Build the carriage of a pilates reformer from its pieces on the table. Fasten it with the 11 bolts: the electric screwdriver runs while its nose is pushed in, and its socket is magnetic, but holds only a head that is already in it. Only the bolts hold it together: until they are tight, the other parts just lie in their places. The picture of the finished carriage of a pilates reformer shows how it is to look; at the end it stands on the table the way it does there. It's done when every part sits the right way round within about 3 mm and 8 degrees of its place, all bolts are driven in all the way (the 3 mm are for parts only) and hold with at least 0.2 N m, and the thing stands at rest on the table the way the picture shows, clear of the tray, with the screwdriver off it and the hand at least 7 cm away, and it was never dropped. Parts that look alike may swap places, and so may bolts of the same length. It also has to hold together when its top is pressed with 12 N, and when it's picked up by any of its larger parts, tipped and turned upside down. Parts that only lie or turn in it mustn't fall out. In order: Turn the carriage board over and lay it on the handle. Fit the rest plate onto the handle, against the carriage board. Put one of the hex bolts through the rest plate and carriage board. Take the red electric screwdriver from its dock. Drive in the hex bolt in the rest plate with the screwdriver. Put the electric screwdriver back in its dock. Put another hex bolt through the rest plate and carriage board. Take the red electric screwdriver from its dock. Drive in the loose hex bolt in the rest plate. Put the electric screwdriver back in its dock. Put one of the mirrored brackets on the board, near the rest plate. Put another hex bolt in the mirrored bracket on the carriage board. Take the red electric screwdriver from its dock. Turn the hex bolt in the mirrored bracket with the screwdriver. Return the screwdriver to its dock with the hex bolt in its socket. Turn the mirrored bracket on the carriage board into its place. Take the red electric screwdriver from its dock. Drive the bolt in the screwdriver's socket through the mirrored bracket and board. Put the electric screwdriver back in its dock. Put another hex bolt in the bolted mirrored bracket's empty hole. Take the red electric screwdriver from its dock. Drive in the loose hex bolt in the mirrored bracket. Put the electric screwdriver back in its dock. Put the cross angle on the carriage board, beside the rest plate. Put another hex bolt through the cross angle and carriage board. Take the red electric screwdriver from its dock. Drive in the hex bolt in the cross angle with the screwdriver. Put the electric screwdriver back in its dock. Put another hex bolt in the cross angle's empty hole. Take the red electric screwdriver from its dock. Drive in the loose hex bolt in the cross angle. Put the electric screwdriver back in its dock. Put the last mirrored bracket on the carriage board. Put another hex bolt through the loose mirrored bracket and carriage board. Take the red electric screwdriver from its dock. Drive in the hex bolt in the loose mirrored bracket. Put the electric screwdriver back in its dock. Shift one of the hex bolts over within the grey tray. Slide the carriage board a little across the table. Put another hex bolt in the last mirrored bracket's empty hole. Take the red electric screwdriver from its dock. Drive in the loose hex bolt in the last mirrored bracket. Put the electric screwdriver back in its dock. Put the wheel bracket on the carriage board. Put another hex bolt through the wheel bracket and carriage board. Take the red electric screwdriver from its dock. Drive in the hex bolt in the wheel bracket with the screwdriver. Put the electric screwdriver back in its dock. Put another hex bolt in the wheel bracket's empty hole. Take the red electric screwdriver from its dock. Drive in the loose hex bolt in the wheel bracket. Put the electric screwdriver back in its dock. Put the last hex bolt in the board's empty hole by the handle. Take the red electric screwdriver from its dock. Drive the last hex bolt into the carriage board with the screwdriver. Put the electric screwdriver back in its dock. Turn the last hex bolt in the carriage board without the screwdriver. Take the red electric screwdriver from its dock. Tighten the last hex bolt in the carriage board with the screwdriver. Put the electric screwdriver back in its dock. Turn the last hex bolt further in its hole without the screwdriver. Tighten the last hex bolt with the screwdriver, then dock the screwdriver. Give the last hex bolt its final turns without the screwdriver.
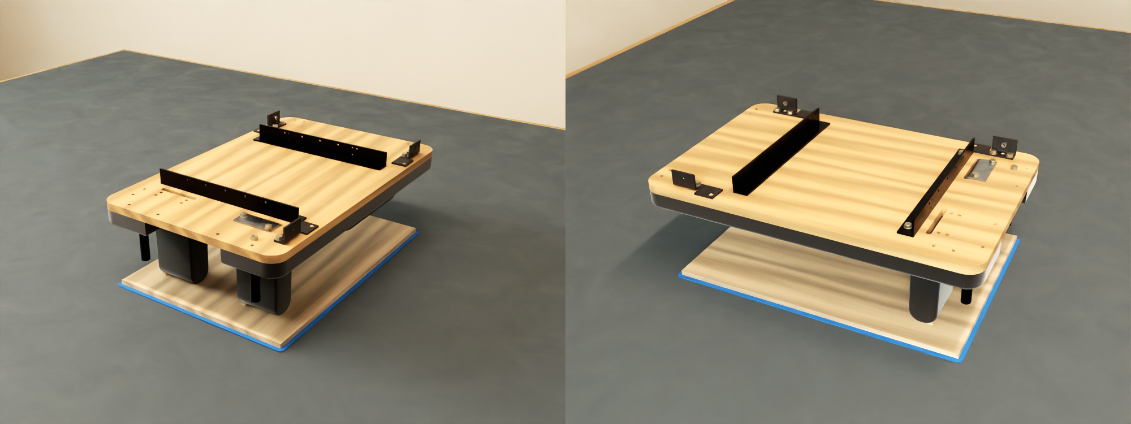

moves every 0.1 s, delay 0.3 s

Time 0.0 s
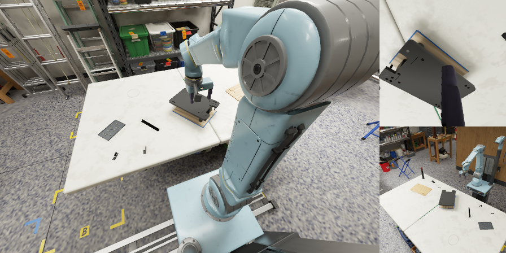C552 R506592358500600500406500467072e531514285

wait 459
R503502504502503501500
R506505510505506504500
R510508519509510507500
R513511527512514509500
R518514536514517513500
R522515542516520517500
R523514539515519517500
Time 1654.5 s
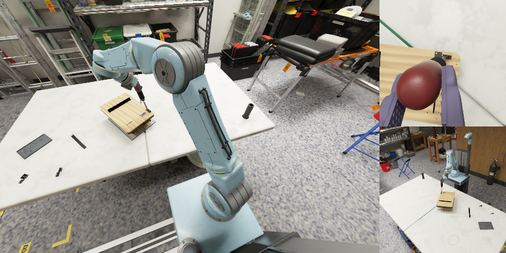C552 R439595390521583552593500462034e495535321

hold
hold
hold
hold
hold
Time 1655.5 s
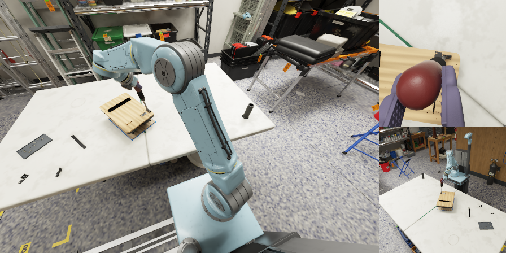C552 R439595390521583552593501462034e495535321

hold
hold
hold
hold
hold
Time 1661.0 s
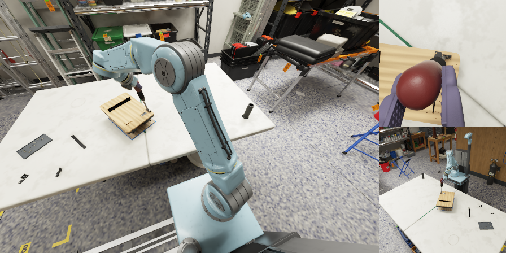C552 R439595390521583552593501462034e495535321

hold
hold
hold
hold
hold
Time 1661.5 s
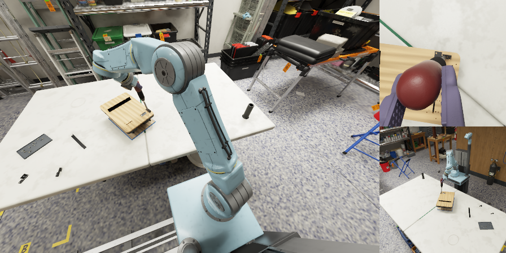C552 R439595391520583552593501462034e495535321

hold
hold
hold
hold
hold
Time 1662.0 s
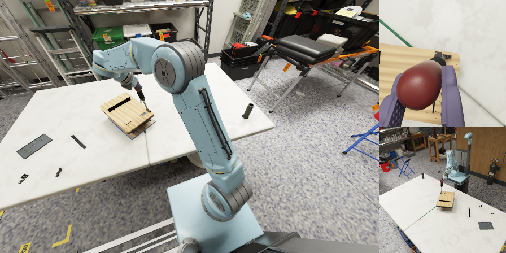C552 R439595390521583552593501462034e495535321

hold
hold
hold
hold
R499502498
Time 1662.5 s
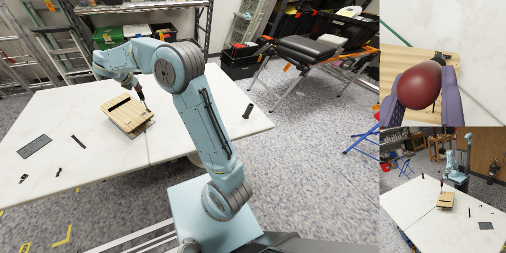C552 R439595390521583552593501462034e495535321

R499502499497500500500
R498502500496500500500
R498502500496499499500
R498502500496499499500
R498501500496500499500
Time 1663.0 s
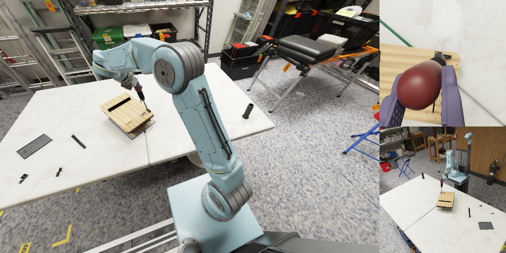C552 R439595391521583552593500462034e495535322

R499501500
R499502499496500499500
R498501499496500500500
R497502500496500500500
R497502500496500500500
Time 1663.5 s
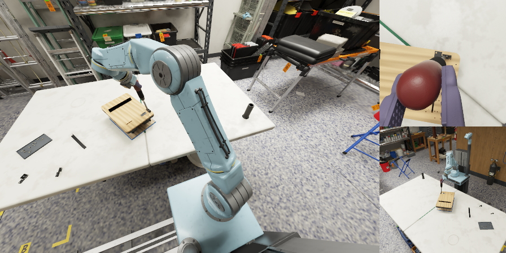C552 R438595392522584549593497462034e493537323

R498502500496500500500
R498502499
hold
hold
R499502498497499501500
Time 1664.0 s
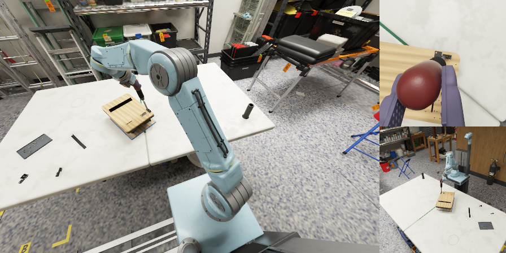C552 R437595394524585547592494462034e491539325

hold
hold
hold
hold
hold
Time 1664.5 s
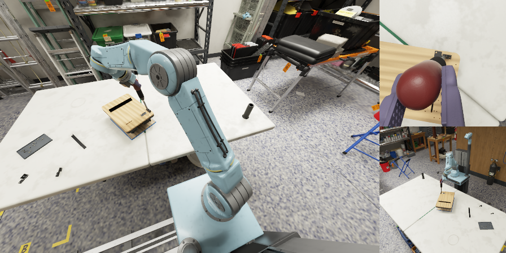C552 R437595394524585547593494463034e491539325

hold
hold
hold
hold
hold
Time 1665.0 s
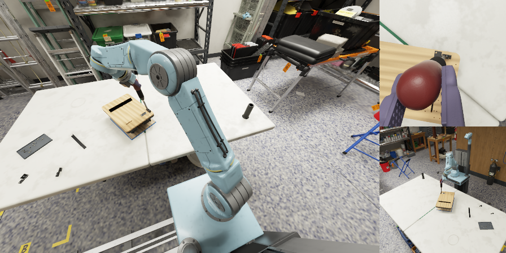C552 R437595394524585547593494463034e491539325

hold
hold
hold
hold
hold
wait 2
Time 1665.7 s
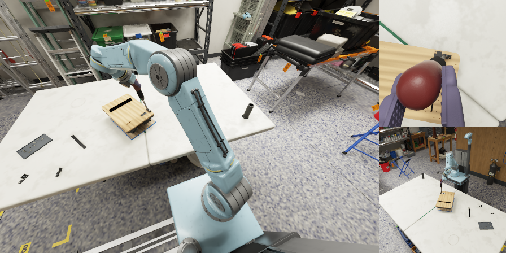C552 R437595394524585547593494463034e491539325

hold
hold
hold
hold
hold
hold
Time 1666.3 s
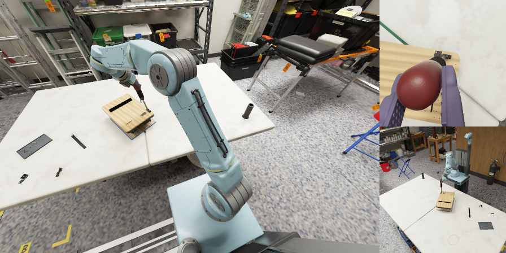C552 R437595394524585546593494463034e491539325

hold
hold
hold
hold
hold
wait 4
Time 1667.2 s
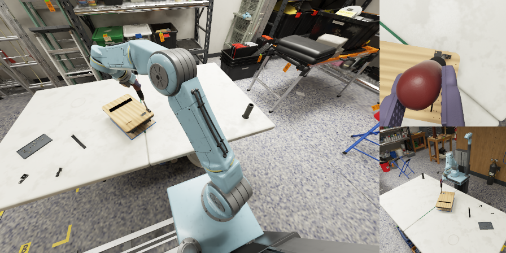C552 R437595394524585546593494463034e491539325

hold
hold
hold
hold
hold
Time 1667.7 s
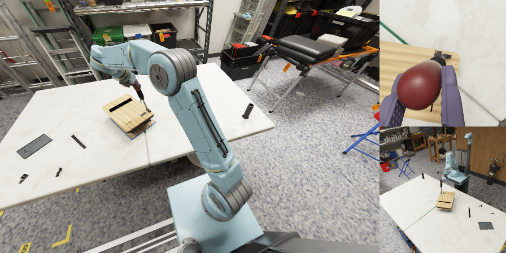C552 R437595394524585546593494463034e491539325

hold
hold
hold
hold
hold
hold
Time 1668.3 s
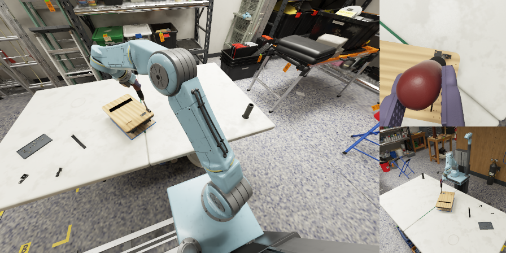C552 R437595394524585546593494463034e491539325

hold
hold
hold
hold
hold
hold
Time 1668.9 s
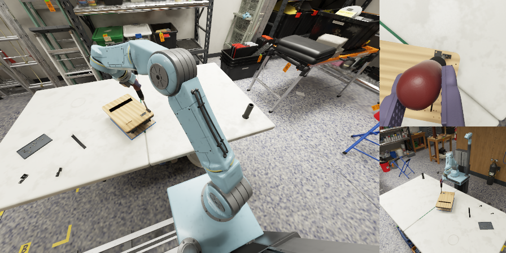C552 R437595394524585546593494463034e491539325

hold
hold
hold
hold
hold
hold
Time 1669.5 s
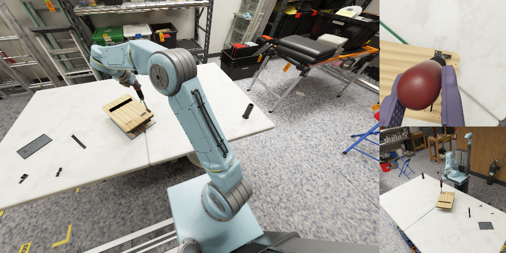C552 R437595394524585546593494463034e491539325

hold
hold
hold
hold
hold
hold
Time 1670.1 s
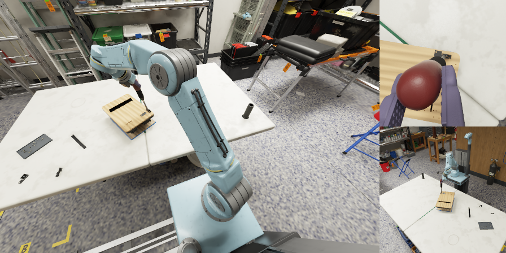C552 R437595394524585546593494463034e491539325

hold
hold
hold
hold
hold
hold
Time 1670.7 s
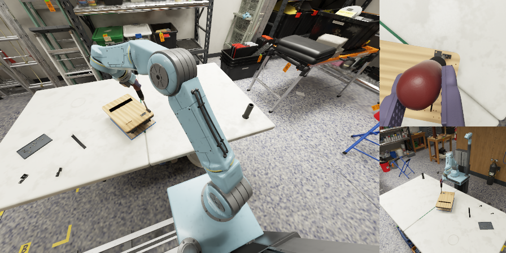C552 R437595394524586546593494463034e491539325

hold
hold
hold
hold
R500502498498500500515
R500502498498500500512
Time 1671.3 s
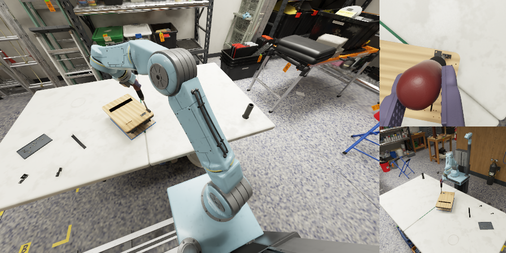C552 R437595394524586546593494463034e491539325

hold
hold
R500500500
hold
R501499500
